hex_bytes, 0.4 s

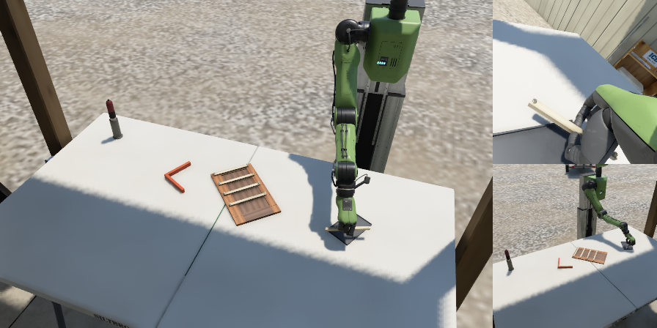R 353 1163 985, -1 100 0, -3 0 -100, 1, tips 18 35 106, 19 57 108, 6 45 65, -10 42 57. Base. Camera 1197, -1 65 76, 100 1 0

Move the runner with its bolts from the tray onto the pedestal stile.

7D87817D980082D83DFFF800800800800800800800800800800800800800800800
